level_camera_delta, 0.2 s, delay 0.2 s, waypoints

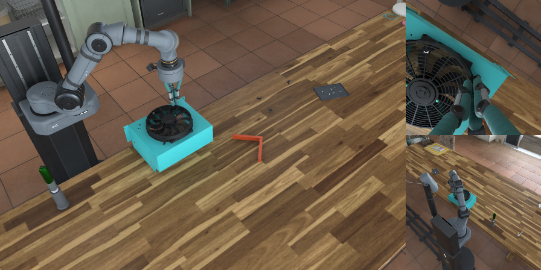R -161 1027 1179, 0 100 1, -38 -1 93, 5. Base. Camera 1205, -3 72 69, 100 4 0

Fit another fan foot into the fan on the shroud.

R500500500500500500508 B500500500
